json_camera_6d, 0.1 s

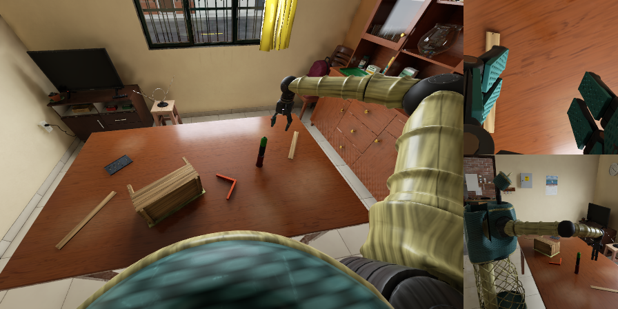R 288 -175 949, 2 70 71, -87 -34 36, 72. Base. Head -10 48. Camera 833, 0 -67 -74
{"arm": {"position": [0.288, -0.175, 0.949], "rotation": [-0.495, 0.628, -0.600, -0.868, -0.342, 0.359], "gripper": 0.072}, "base": [0.000, 0.000, 0.000], "head": [-0.177, 0.833]}

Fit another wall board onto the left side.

{"arm": {"position": [0.325, -0.173, 0.985], "rotation": [-0.472, 0.642, -0.604, -0.881, -0.328, 0.340], "gripper": 0.072}, "base": [0.000, 0.000, 0.000], "head": [-0.177, 0.833]}
